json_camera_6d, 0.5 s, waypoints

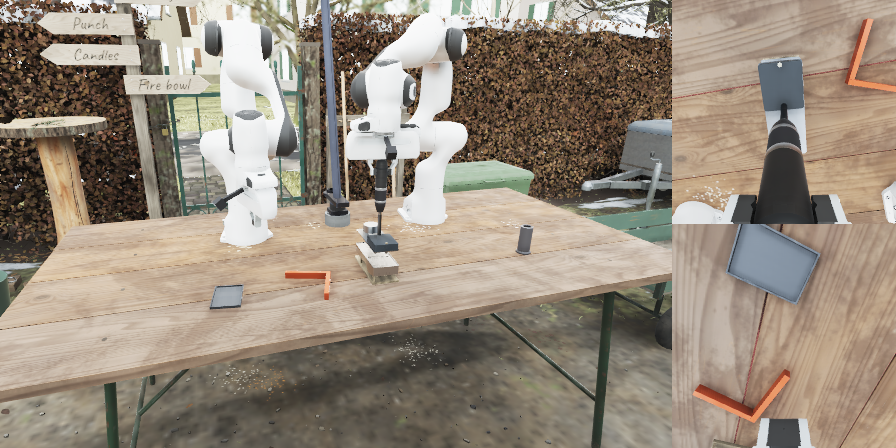R -213 -6 1141, 0 94 34, -53 -29 80, 0. L 127 -148 1180, 0 94 34, -99 4 -12, 33. Camera 575, 0 -94 -34
{"right": {"position": [-0.213, -0.006, 1.141], "rotation": [-0.850, 0.180, -0.494, -0.526, -0.289, 0.800], "gripper": 0.000}, "left": {"position": [0.127, -0.148, 1.180], "rotation": [0.126, 0.339, -0.932, -0.992, 0.039, -0.120], "gripper": 0.033}}

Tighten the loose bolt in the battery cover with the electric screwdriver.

{"right": {"position": [-0.214, -0.006, 1.141], "rotation": [-0.850, 0.181, -0.494, -0.526, -0.288, 0.800], "gripper": 0.000}, "left": {"position": [0.127, -0.143, 1.182], "rotation": [0.124, 0.339, -0.933, -0.992, 0.039, -0.117], "gripper": 0.000}}
